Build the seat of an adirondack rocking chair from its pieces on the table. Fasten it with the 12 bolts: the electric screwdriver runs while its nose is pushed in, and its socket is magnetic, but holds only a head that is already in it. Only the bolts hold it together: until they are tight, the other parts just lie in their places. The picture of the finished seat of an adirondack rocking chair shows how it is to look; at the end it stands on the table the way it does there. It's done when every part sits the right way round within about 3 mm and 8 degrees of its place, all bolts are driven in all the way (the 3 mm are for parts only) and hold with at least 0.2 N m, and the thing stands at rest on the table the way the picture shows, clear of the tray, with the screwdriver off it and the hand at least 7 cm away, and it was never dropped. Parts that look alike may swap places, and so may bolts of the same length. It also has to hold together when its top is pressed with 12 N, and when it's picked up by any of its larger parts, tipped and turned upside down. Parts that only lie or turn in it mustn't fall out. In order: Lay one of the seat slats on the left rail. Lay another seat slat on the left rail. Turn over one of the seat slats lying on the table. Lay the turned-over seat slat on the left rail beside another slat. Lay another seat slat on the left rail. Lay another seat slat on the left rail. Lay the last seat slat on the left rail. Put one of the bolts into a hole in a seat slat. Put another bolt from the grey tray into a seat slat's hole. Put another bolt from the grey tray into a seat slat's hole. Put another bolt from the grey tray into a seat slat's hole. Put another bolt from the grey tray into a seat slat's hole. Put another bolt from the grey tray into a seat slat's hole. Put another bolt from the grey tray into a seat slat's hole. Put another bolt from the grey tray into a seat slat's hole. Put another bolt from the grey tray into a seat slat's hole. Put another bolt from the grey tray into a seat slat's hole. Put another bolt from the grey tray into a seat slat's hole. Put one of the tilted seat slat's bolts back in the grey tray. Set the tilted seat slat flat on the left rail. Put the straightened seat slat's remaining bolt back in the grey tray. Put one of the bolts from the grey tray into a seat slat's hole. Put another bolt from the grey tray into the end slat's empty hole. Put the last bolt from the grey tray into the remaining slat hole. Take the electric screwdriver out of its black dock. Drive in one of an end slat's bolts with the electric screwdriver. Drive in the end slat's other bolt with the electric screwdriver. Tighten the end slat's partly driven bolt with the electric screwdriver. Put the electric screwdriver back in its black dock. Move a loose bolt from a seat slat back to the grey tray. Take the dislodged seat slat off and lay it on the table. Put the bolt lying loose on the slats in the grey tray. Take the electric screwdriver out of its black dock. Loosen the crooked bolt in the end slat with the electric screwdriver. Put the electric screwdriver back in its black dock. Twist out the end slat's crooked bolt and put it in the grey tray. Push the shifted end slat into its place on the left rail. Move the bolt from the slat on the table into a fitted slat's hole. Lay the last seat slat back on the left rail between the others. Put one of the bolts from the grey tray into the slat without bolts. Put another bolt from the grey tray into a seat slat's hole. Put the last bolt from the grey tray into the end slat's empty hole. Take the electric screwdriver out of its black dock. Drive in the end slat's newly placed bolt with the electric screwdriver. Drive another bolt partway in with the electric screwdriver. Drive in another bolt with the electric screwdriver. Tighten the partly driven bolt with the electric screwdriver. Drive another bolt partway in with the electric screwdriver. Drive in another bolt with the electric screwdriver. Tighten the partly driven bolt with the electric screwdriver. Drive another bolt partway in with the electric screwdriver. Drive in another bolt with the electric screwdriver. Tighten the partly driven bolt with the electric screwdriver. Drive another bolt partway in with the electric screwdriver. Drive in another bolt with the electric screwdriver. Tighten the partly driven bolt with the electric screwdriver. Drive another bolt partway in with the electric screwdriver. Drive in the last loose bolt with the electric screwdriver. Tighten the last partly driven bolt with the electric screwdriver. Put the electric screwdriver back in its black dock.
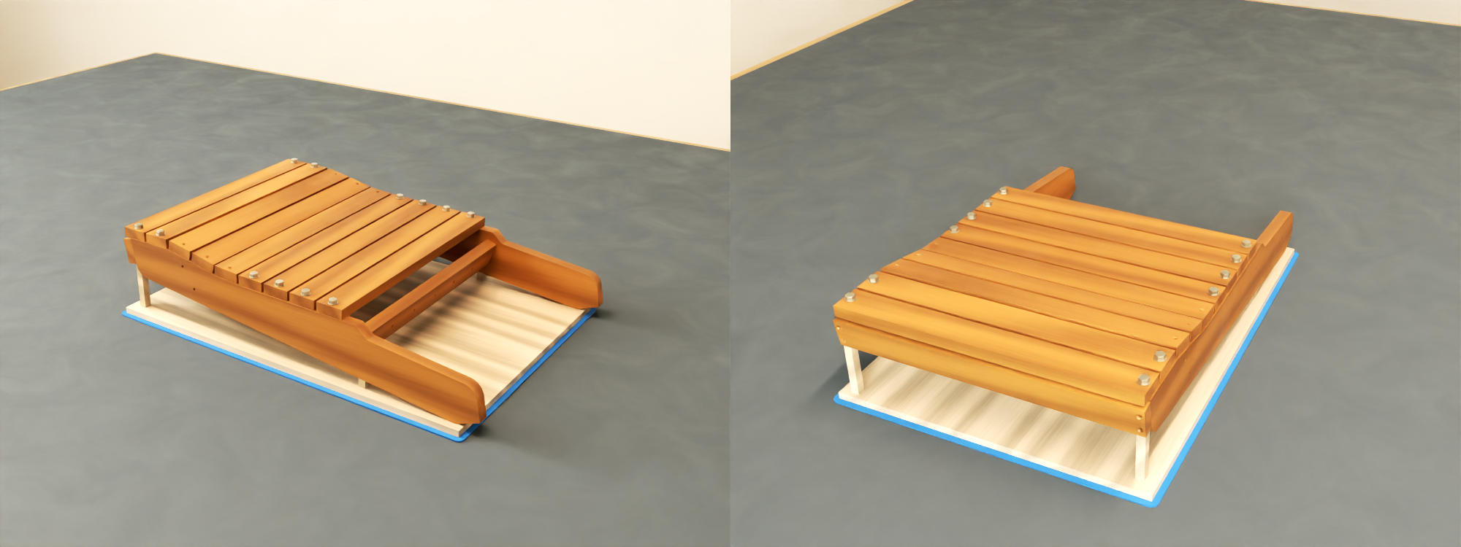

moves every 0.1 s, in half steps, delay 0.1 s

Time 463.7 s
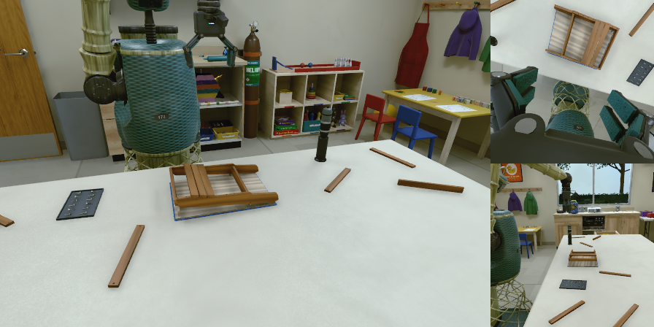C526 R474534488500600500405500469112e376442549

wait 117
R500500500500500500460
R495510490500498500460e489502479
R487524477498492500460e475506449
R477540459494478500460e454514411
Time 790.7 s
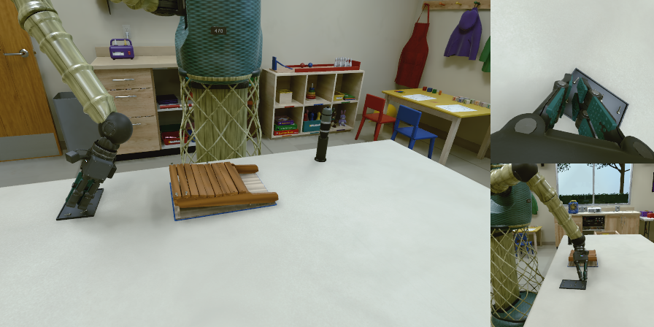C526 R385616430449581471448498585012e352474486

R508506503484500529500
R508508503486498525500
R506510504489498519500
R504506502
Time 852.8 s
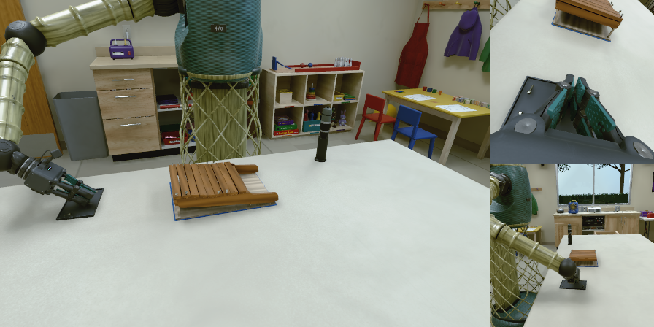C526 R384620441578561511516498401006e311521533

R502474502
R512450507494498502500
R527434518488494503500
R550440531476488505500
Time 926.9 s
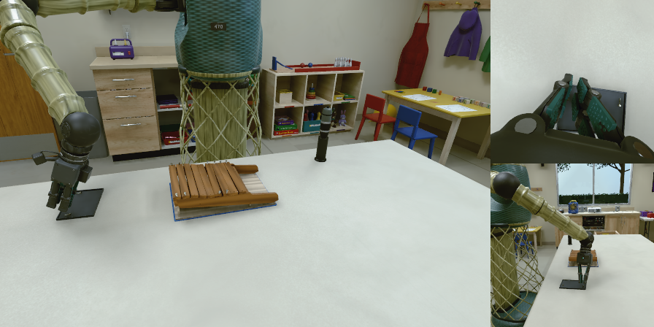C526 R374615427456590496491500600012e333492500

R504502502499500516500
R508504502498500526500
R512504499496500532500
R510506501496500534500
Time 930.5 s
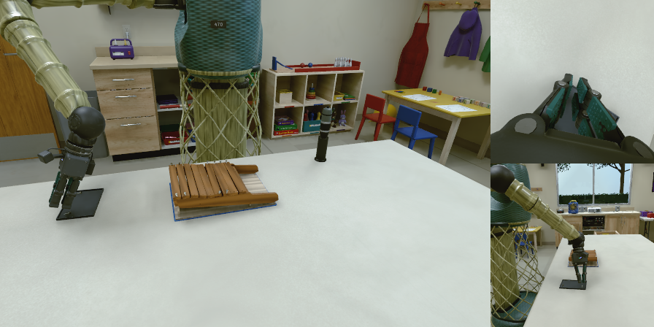C526 R374615428461589476447499585012e328486503

hold
hold
hold
hold
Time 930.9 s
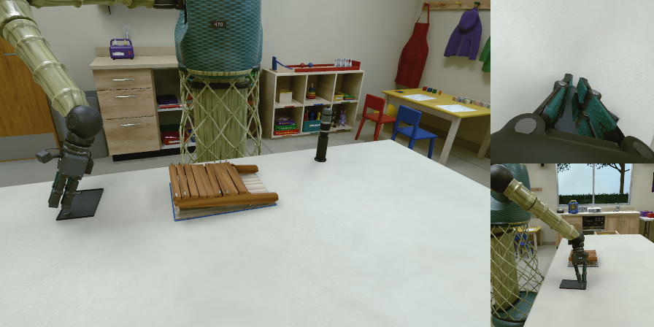C526 R374615428463590476446500584012e327486504

hold
hold
hold
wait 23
R500500500500504502500
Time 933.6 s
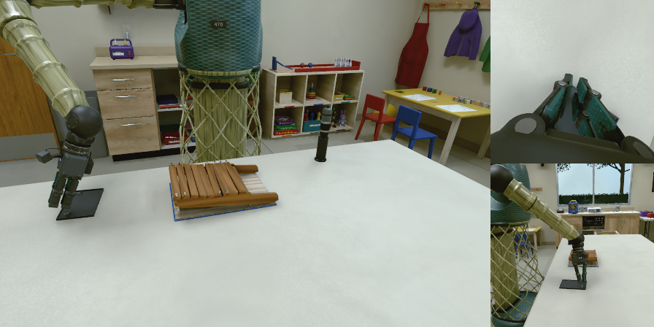C526 R374615428463590476446500584012e327486504

R500500500500514506500
R502502500498522508500
R504502500497526510500
R502502500497526510500
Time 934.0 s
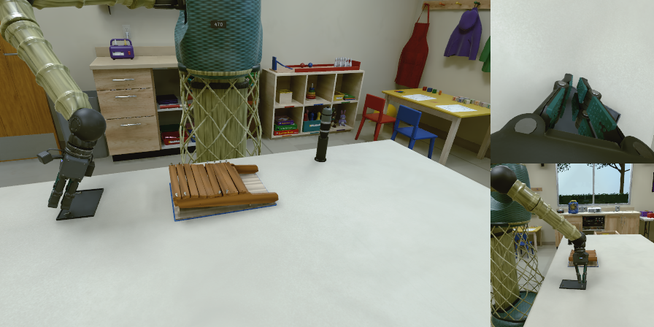C526 R374615428457588480456499590012e330486501

R502502500499526510500
R502502500497522514500
R506504500493512522500
R508506502492502529500
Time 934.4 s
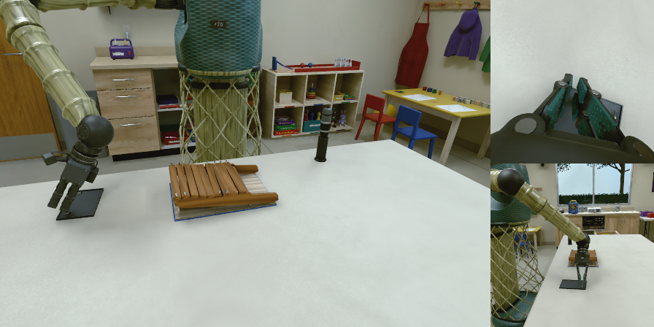C526 R374616428448584486471498596012e337489496

R510508503492498533500e552522467
R510508503492498533500
R510508503492500529500
R506506502493500522500
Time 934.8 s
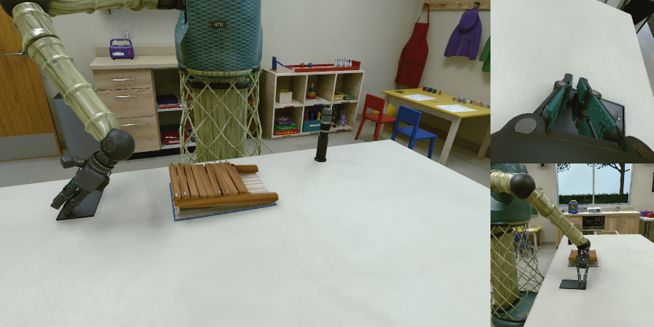C526 R376618428429568481473498596012e347493489

R502508502497500512500
R500506502
R500504500
R502504500
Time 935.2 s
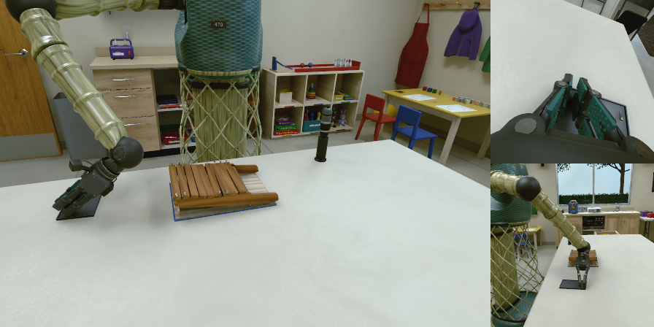C526 R376619429424562480473498596012e353495486

R502502500
hold
R502502500500500500489
hold
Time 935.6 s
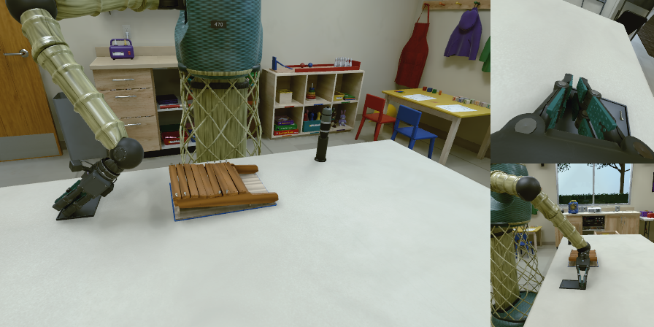C526 R376620428424561480473498596011e353496486

hold
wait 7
R500500502
R500486502
R504466502
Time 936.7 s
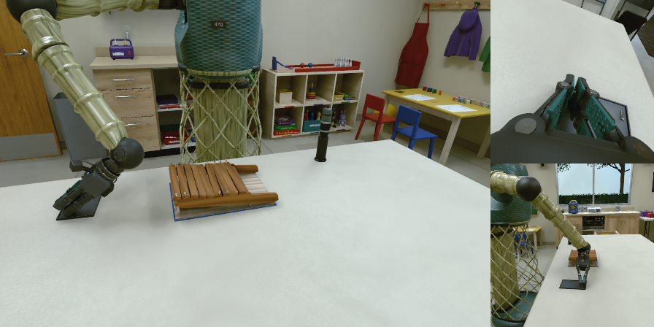C526 R377620428423561480473498596006e354496486

R520446501506498498500
R538436502514496497500e498462498
R564446500526490496500
R586466501540484494500
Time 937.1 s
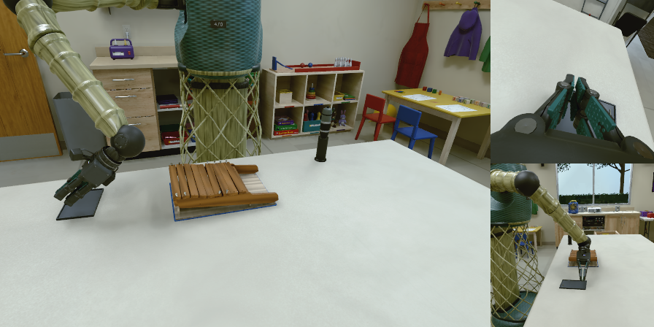C526 R381609429425563481471494595006e352489486

R598482500548480491500e547490475
R602486498549478487500
R602490500547476485500
R602488500545474483500
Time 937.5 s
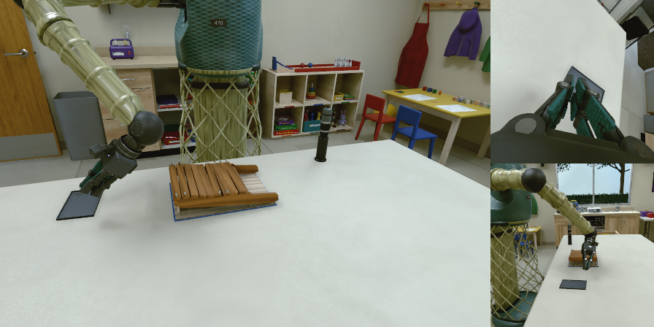C526 R400604429431572493457467584006e361486481

R604490502545474481500e549508481
R604490500545474479500
R602492500543472477500
R600490498541470477500e549516485
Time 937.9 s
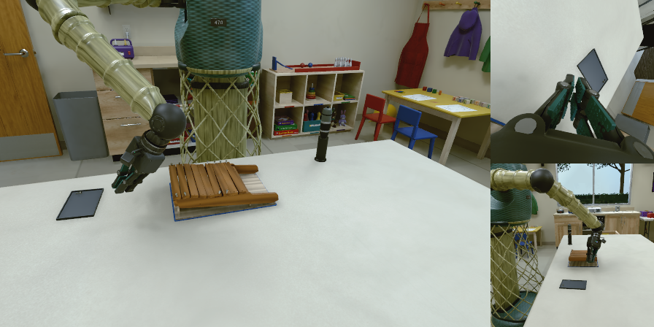C526 R420602429440580505439451562006e372487477

R602488500539470476500
R602490502536470474500
R604490502536470472500
R604492502534470470500
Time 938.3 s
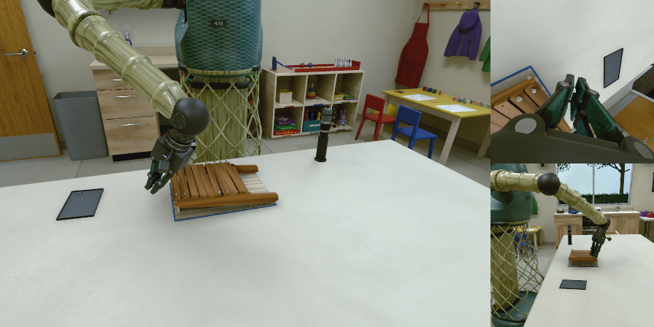C526 R442600428452586518420449531006e384490473

R604490500532470468500e552532493
R602490500530468468500
R600490500528468466500
R602490500528468464500
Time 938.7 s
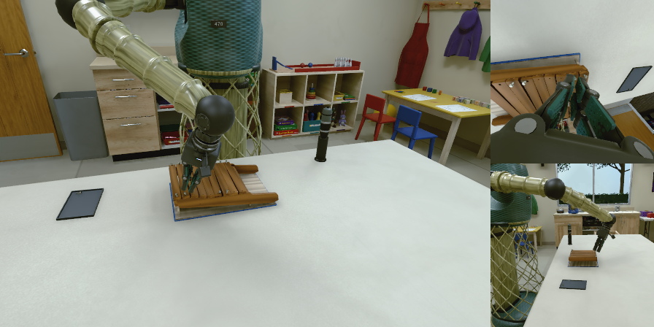C526 R465598428467589532406465499006e396496472

R602496502526470464500
R598502500520472465500
R578524501512480473500
R554544503507490486500
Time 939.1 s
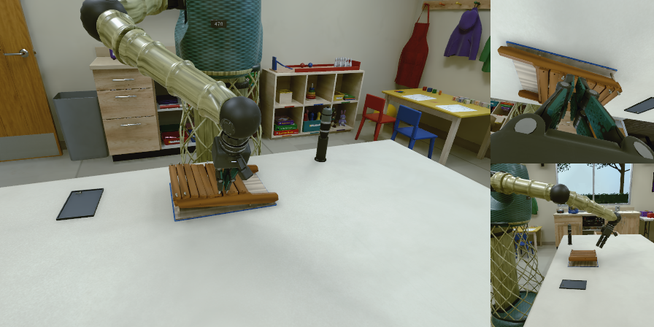C526 R489597428483588544405496470006e410503471

R530550502504496494500
R512542501
R500524500
R498508500498500500500
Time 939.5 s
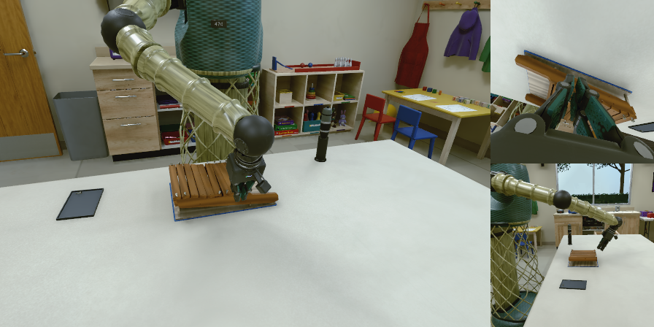C526 R497606428486587547406504465006e419511473

hold
hold
hold
hold
hold
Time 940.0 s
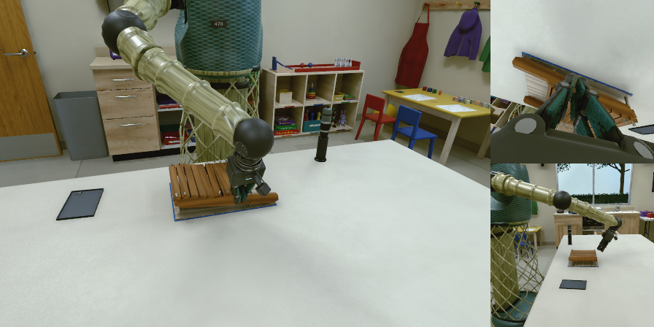C526 R497607428486587547406504465006e419511473

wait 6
R498500504
R497502510
R497502514
R497502514
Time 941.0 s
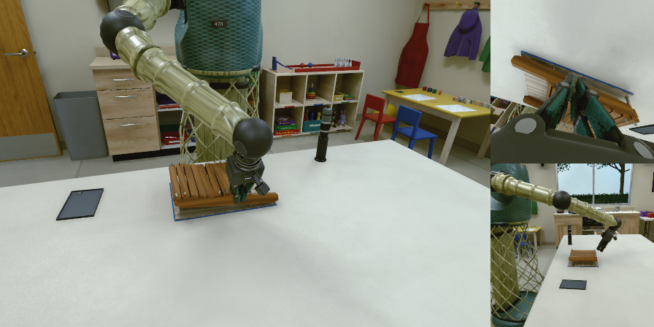C526 R496607430486588546406504465006e418511473

R497502512
R498502508
R498502506
R500502504
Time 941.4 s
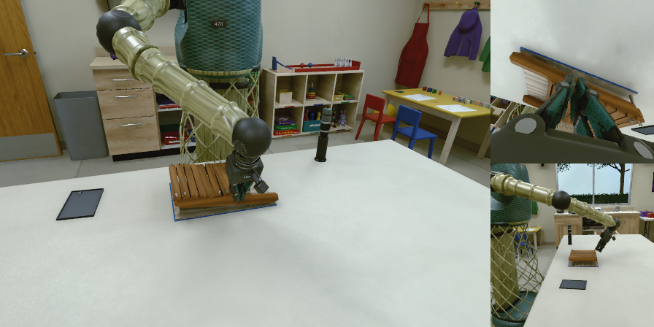C526 R496608432486588546406504465006e416511473

R500502502
hold
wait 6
R500502500
hold
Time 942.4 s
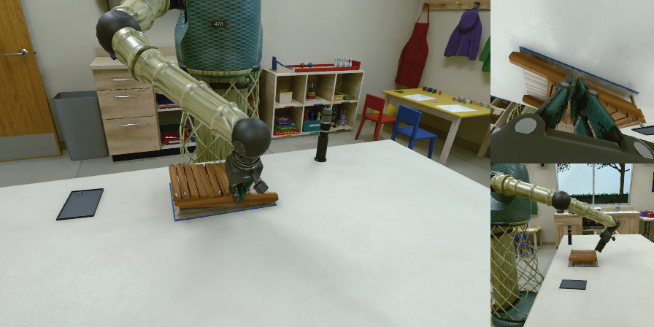C526 R496608432486587547406504465006e415512473

R500504500
hold
R500504502
R500504502
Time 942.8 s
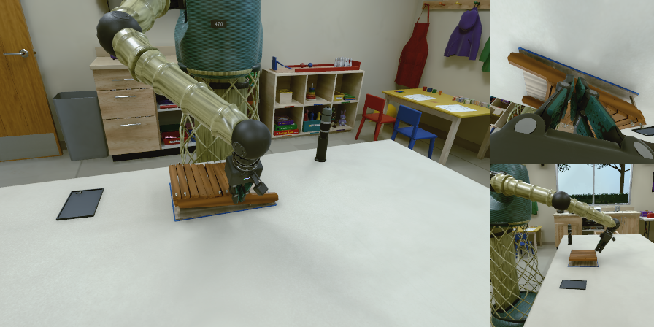C526 R496609432486587547406504465006e416512473

R500504502
R502504500
R502504500
R500504502
